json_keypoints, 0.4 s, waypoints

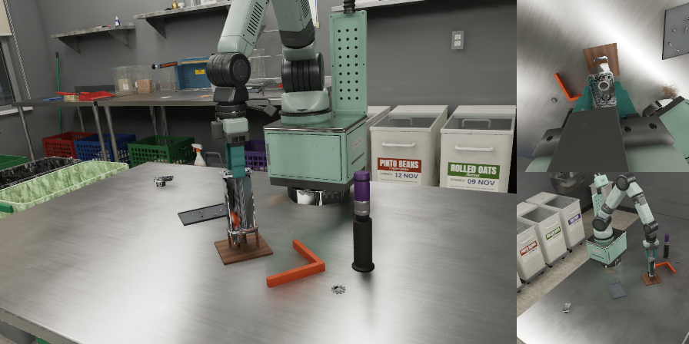R 402 -28 205, 2 -3 -100, -68 -73 1, 42. Camera 1164 505 480, -81 -50 -29, -50 86 -9
{"arm": {"points": [399.8, -25.1, 325.1, 422.9, -5.6, 204.9, 380.9, -51.1, 205.4]}}

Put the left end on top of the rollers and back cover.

{"arm": {"points": [402.4, -28.0, 321.5, 419.7, -9.6, 201.4, 384.5, -47.7, 201.6]}}
